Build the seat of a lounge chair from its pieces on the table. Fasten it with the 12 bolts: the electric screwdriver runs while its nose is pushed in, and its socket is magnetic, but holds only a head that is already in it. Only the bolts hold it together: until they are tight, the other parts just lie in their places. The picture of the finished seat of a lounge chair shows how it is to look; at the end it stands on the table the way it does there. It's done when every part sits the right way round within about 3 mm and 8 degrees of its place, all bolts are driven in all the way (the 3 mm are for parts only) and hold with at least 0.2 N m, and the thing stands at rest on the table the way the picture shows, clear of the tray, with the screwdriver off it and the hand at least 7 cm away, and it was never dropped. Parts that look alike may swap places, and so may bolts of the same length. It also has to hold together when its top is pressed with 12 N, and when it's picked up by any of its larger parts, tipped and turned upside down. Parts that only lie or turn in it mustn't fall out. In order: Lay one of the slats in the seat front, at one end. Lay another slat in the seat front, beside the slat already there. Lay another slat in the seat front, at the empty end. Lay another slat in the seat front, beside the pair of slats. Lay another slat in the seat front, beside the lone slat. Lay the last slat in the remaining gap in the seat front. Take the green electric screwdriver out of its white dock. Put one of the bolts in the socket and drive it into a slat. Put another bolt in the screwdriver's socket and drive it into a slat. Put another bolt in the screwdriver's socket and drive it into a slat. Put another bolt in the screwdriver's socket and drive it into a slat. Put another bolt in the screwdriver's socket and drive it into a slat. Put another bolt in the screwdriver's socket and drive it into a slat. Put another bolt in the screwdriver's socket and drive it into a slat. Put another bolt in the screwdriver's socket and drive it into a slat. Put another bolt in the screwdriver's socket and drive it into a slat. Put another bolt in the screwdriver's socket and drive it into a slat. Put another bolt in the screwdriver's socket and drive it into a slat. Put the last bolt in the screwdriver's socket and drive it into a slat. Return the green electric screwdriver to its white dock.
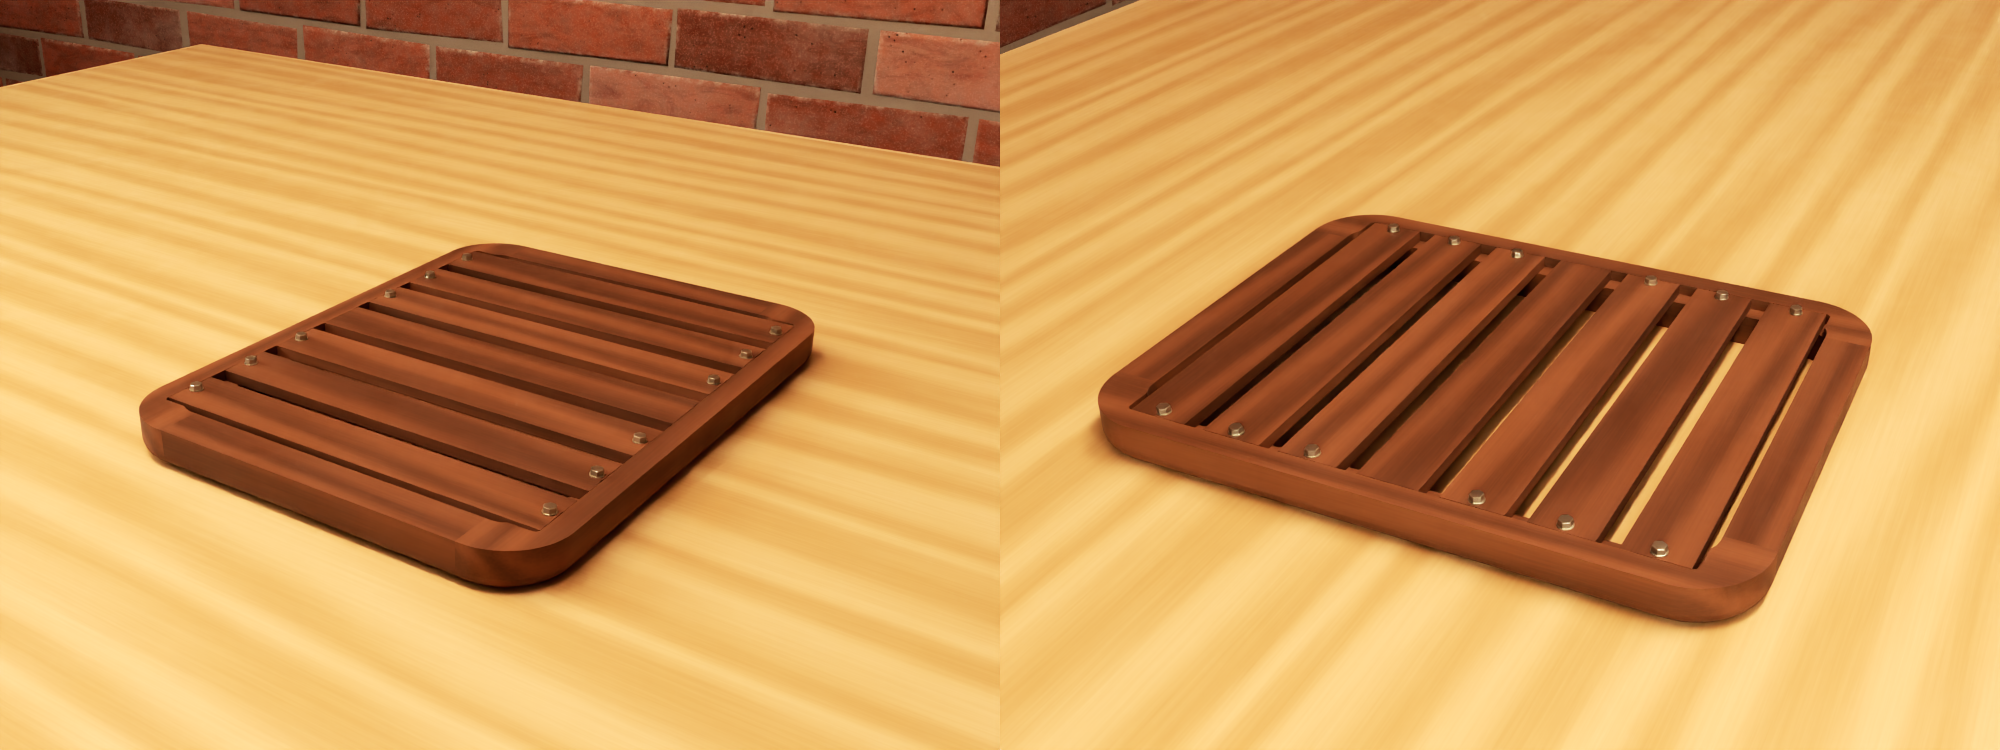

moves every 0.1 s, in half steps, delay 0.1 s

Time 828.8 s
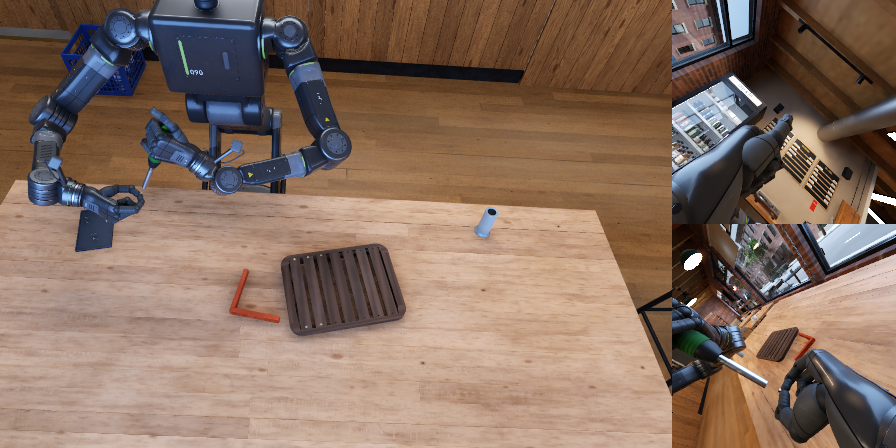C553 R387727444578526557555514418000t518541605i519554607m507545563r490543556l478542551e311723508 L404676462441469575554553565000t565405579i521463571m505467568r489472562l472461573e507718481

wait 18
Rt502506496
hold
hold
hold
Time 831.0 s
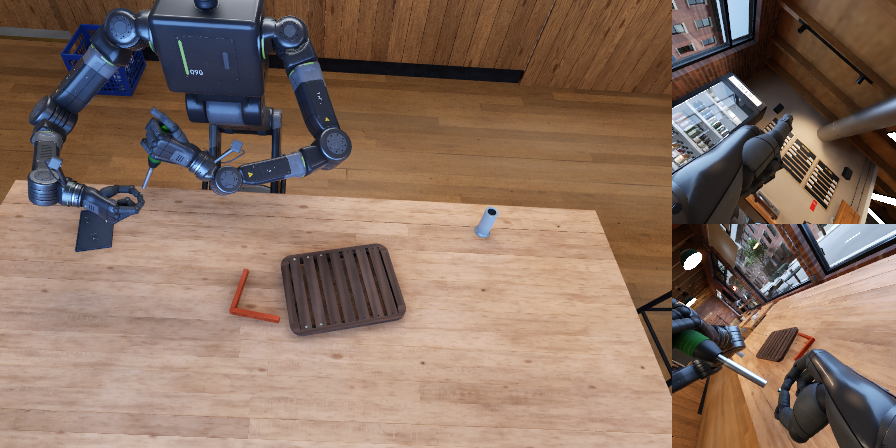C553 R387727444578526557555514418000t518541605i519554607m507545563r490543556l478542551e311723508 L404676462441469575554553565000t565405579i521463571m505467568r489472562l472461573e507718481

hold
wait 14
R505496504497504499500
R506490506494510499500
R506486506490516499500
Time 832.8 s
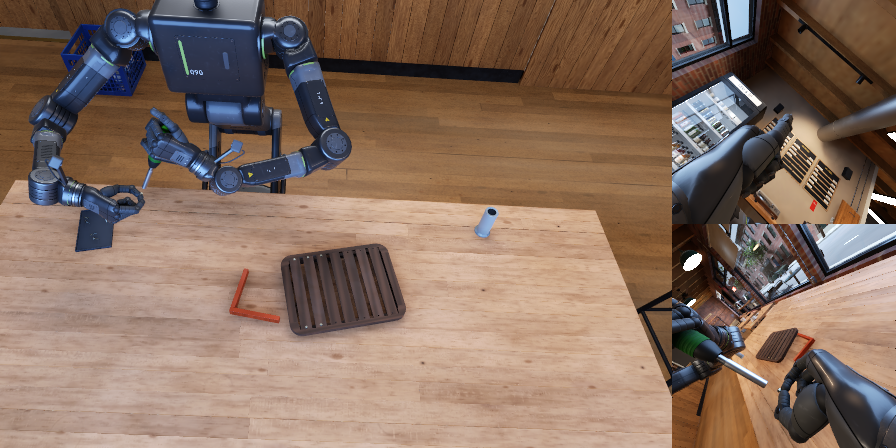C553 R388727444579527554553512416000t518541605i519554607m507545563r490543556l478542551e311723509 L404676462441469575554553565000t565405579i521463571m505467568r489472562l472461573e507718481

R506484506489520498500
R508484504491518497500
R506488506493512497500
R507488503496506498500
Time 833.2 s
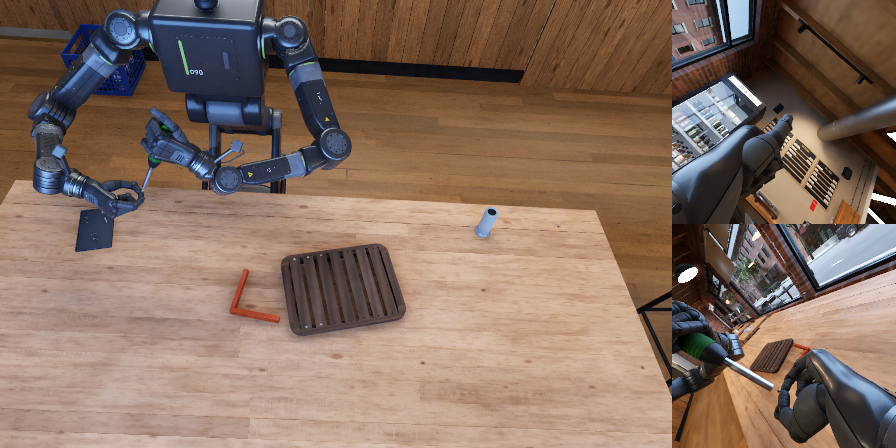C553 R389725444585529543543506410000t518541605i519554607m507545563r490543556l478542551e308724514 L404676462441469575554553565000t565405579i521463571m505467568r489472562l472461573e507718481

R507492503
R507492503500502500500
R505492504
R505492504501496502500
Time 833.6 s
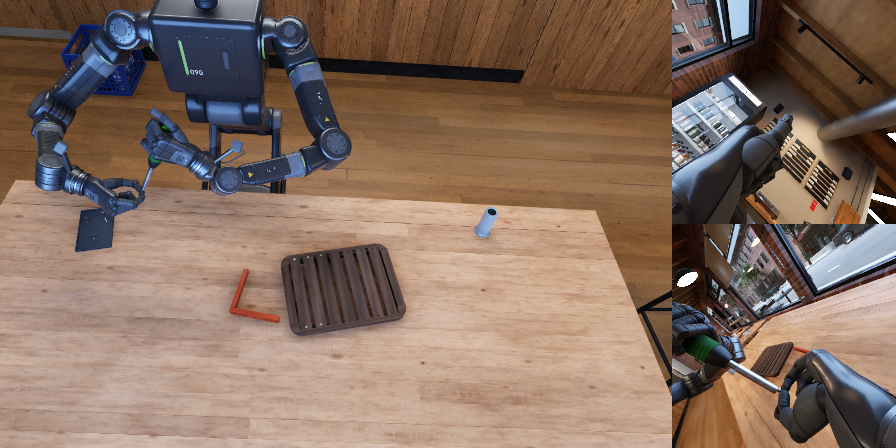C553 R390723444586529542542505409000t518541605i519554607m507545563r490543556l478542551e307724515 L404676462441469575554553565000t565405579i521463571m505467568r489472562l472461573e507718481

R505492504504492502500
R504492502506488501500
R504492502507486503500
R504494499508482502500
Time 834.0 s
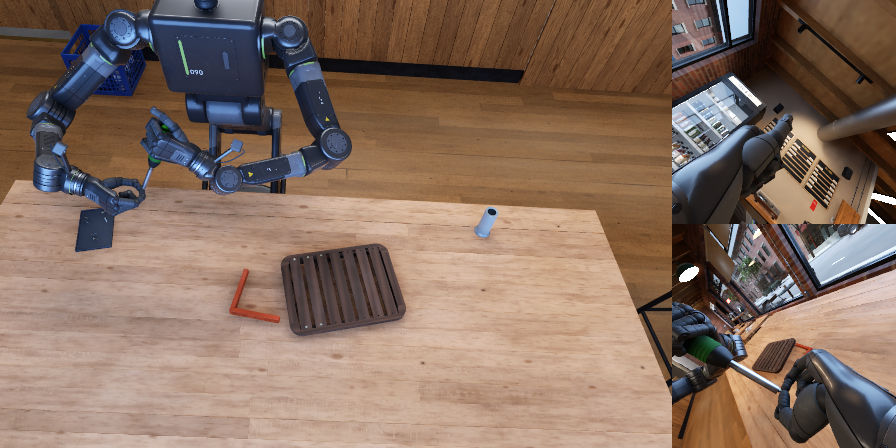C553 R390723445583528549548509413000t518541605i519554607m507545563r490543556l478542551e309723512 L404676462441469575554554565000t565405579i521463571m505467568r489472562l472461573e507717481

R506494498508482502500
R507494500508482502500
R507494503507482503500
R506494506504492502500
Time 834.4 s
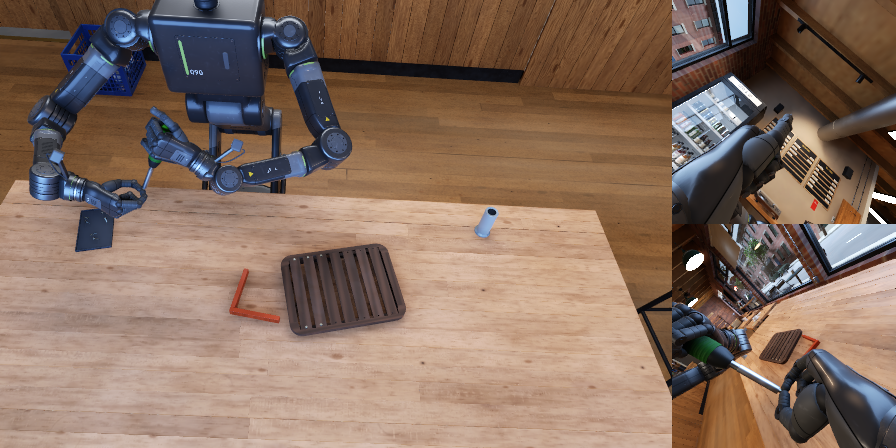C553 R390722444577526559557514419000t518541605i519554607m507545563r490543556l478542551e312722507 L404676462441470575554554565000t565405579i521463571m505467568r489472562l472461573e508717480

R503492505497504499500
R501492504492514498500
R499494506492516498500
R499498503494512499500
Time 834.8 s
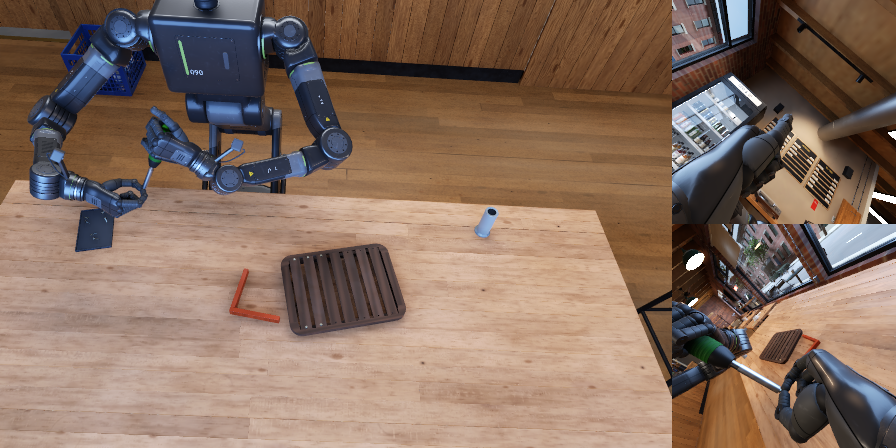C553 R390722445579527555554512416000t518541605i519554607m507545563r490543556l478542551e311723508 L404676462441470575554554565000t565405579i521463571m505467568r489472562l472461573e508717480

R497502502
R496508501500498500500
R493514500501494502500 Li501498494
R492520498501494502500
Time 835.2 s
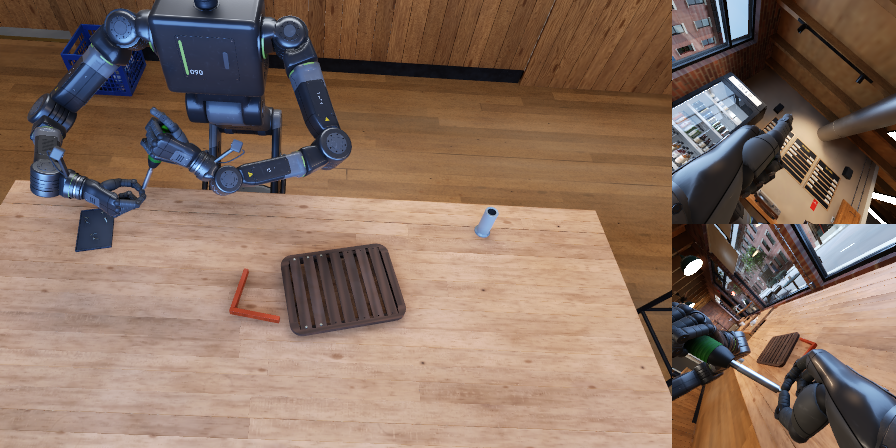C553 R389724445580527554553512416000t518541605i519554607m507545563r490543556l478542551e311723509 L404676462441469575554553565000t565405579i522463571m505467568r489472562l472461573e507718481

R493522500e501500497
R496514501 Li500498494
hold
hold
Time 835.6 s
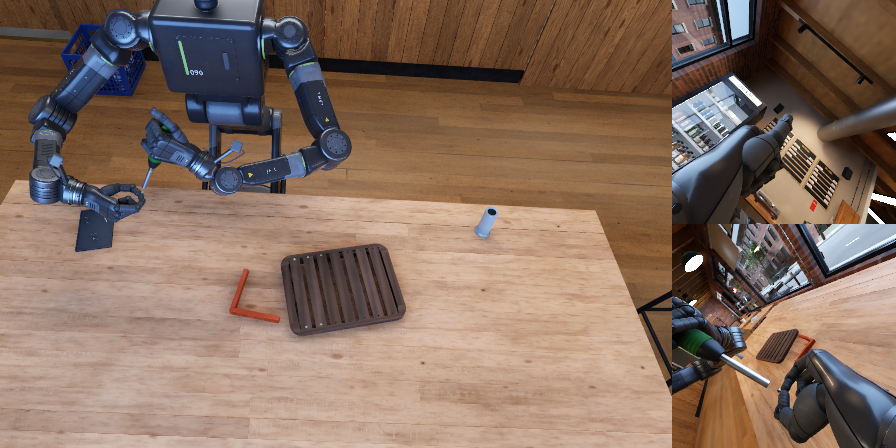C553 R388727444579527555554512417000t518541605i519554607m507545563r490543556l478542551e311723509 L404676462441469575554553565000t565405579i522464571m505467568r489472562l472461573e507718481

hold
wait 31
R504496502498504501500
R505490504494512499500
R506486506492516498500
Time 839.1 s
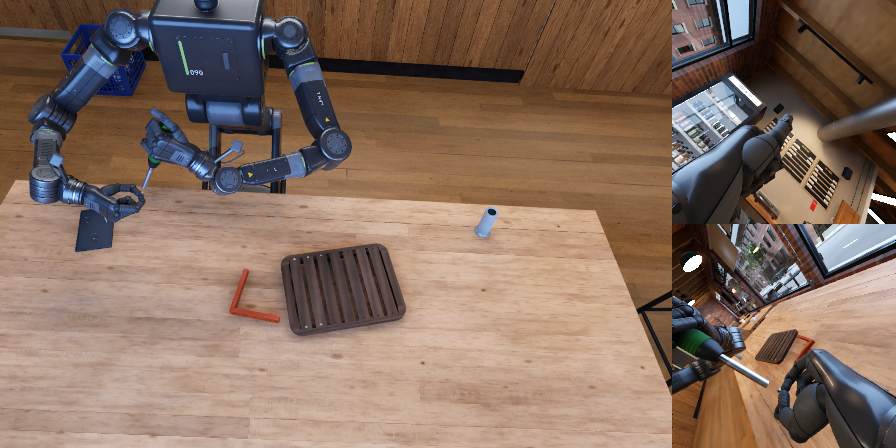C553 R388727444580528552552511415000t518541605i519554607m507545563r490543556l478542551e310723510 L404676462441469575554553565000t565405579i522464571m505467568r489472562l472461573e507718481

R507484507492518498500
R506486506494514499500
R507488503
R507488503
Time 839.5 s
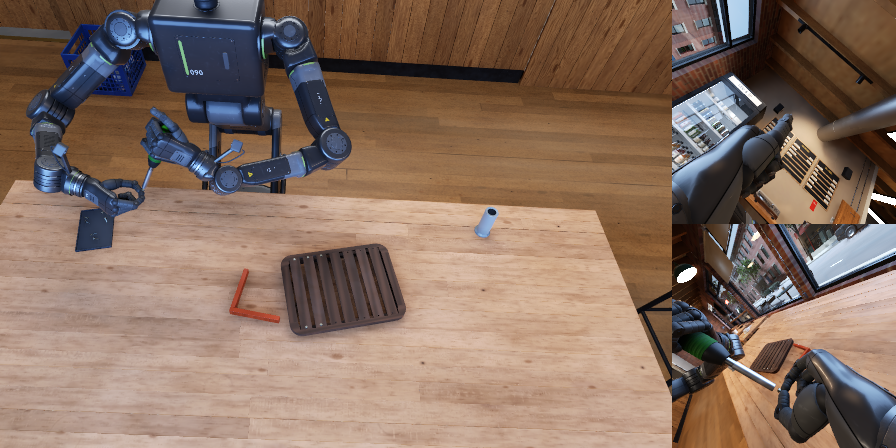C553 R389724445585529544544507410000t518541605i519554607m507545563r490543556l478542551e307723514 L404676462441469575554553565000t565405579i522464571m505467568r489472562l472461573e507718481

R505490504
R503492505500498500500
R502492503503494501500
R503492501506490501500
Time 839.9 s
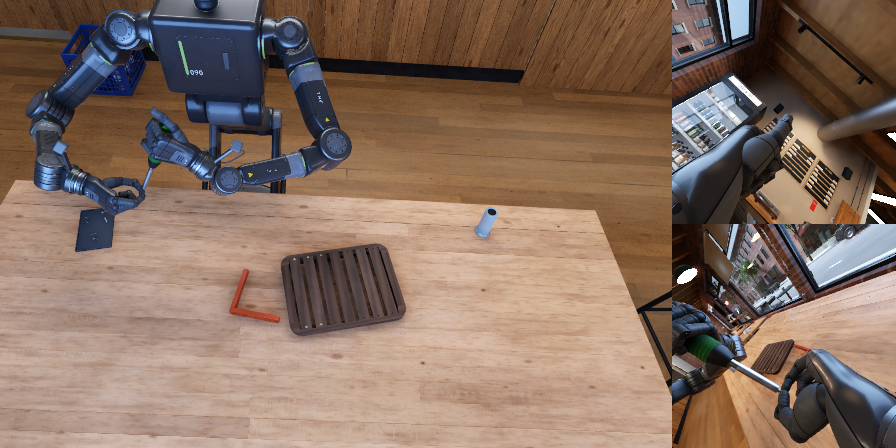C553 R390723445584529545545507411000t518541605i519554607m507545563r490543556l478542551e307723514 L404676462441469575554553565000t565405579i522464571m505467568r489472562l472461573e507718481

R504492499508486502500
R504494499508484502500
R503496498509482503500t502507496i501496499
R504496499509480503500
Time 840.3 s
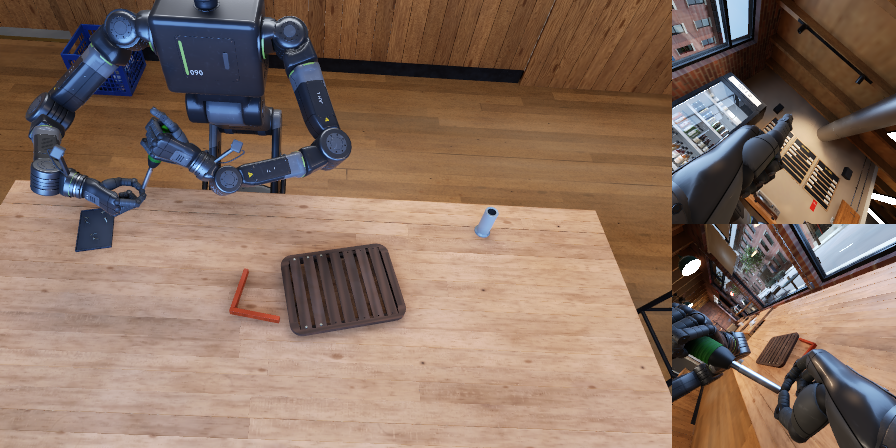C553 R390722445579527555554513417000t518541606i519554608m507545563r490543556l478542551e310722508 L404676462441469575554554565000t565405579i522464571m505467568r489472562l472461573e507718480

R506496501509480503500
R505496504504490502500
R504494507497502499500i500496498
R502494506492512498500
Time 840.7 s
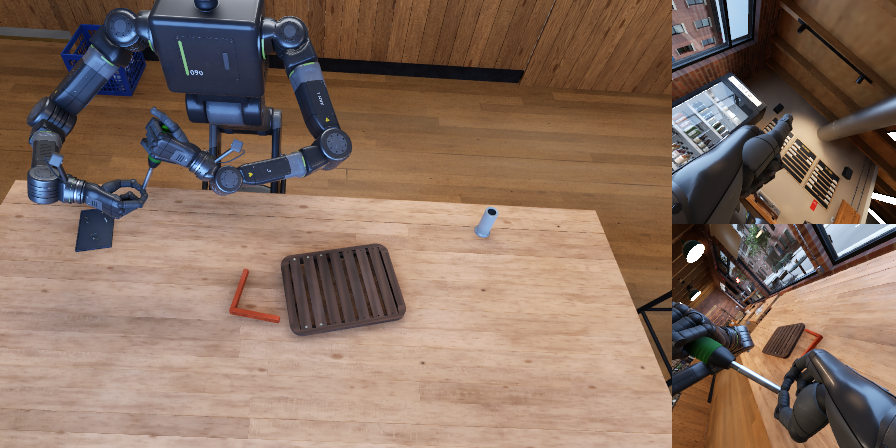C553 R390722445574525562560517422000t518541606i519554608m507545563r490543556l478542551e313721504 L404676462441469575554554565000t565405579i522464571m505467568r489472562l472461573e507718480

R501494504492516498500t502507495
R501496502493514497500
R501502502
R498508501500498500500
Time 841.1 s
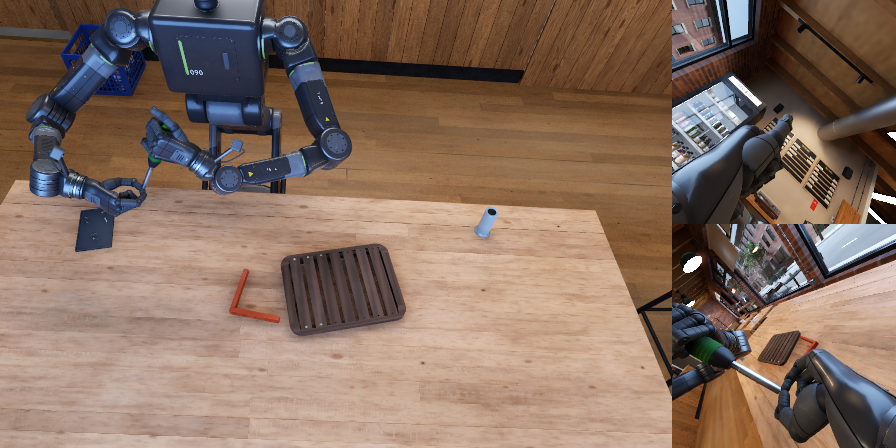C553 R390722445580527554553512416000t518541606i519554608m507545563r490543556l478542551e310722508 L404676462441470575554554565000t565405579i522464571m505467568r489472562l472461573e508718480

R494514499502494503500
R490518499502494503500
R488520500 Lr500497495
R491516501
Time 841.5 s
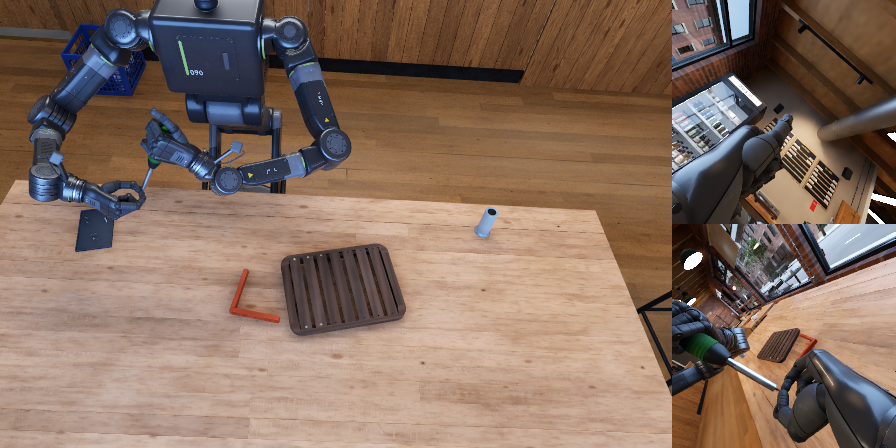C553 R388726445578527557555514418000t520542605i519553607m507545562r490543556l478542551e311723508 L404676462441469575554554565000t565405579i522464571m505467568r489472562l472461573e507718481

Rt499504498i501495497
R501500502
hold
hold
hold
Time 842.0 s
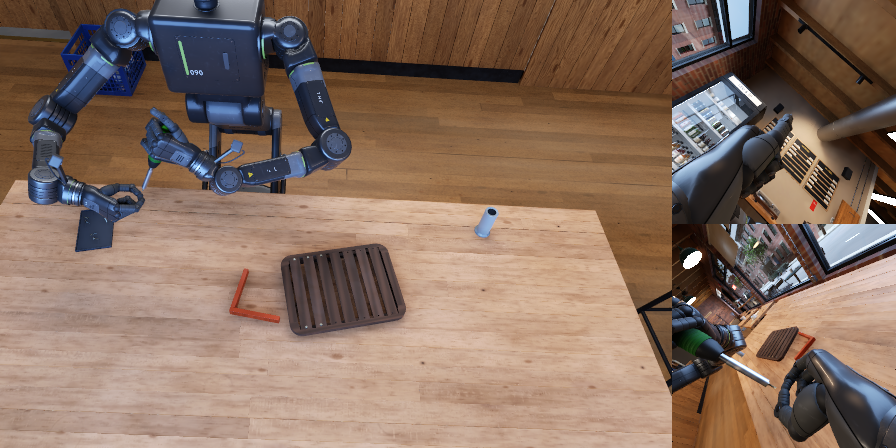C553 R387727444578527557555514418000t519542605i519553607m507545562r490543556l478542551e311723508 L404676462441469575554553565000t565405579i522464571m505467568r489472562l472461573e507718481

hold
hold
hold
hold
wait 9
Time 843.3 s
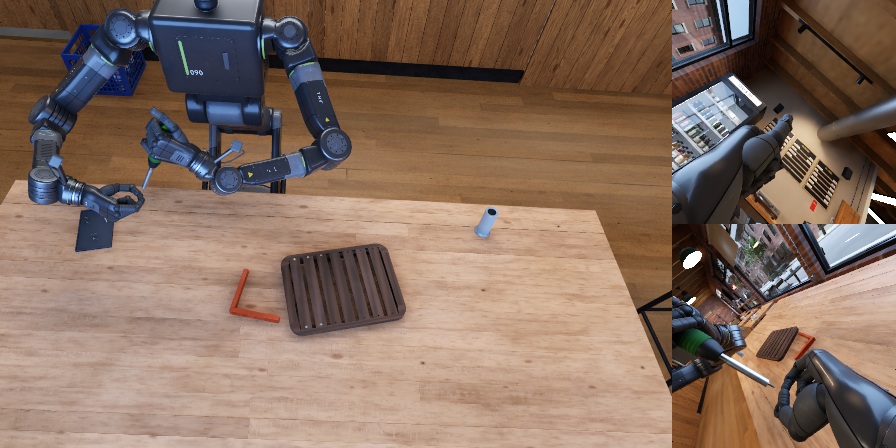C553 R387727444578527557555514418000t519542605i519553607m507545562r490543556l478542551e311723508 L404676462441469575554553565000t565405579i522464571m505467568r489472562l472461573e507718481

hold
hold
hold
hold
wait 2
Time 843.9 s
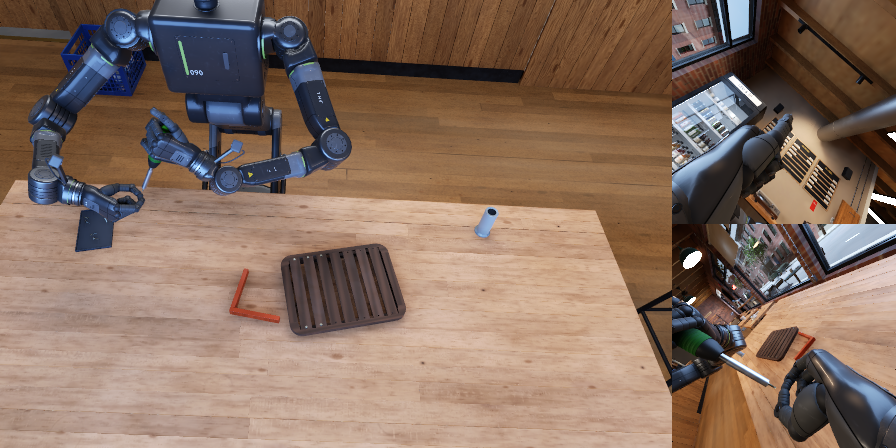C553 R387727444578527557555514418000t519542605i519553607m507545562r490543556l478542551e311723508 L404676462441469575554553565000t565405579i522464571m505467568r489472562l472461573e507718481

hold
hold
hold
hold
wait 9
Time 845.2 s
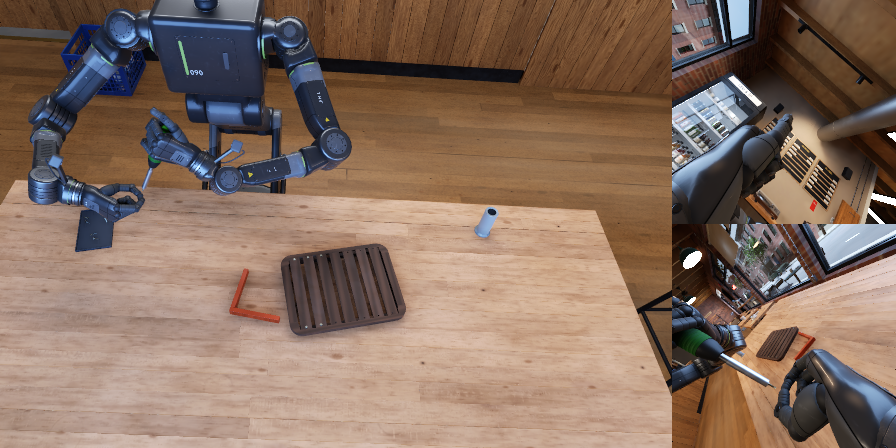C553 R387727444578527557555514418000t519542605i519553607m507545562r490543556l478542551e311723508 L404676462441469575554553565000t565405579i522464571m505467568r489472562l472461573e507718481

hold
hold
hold
hold
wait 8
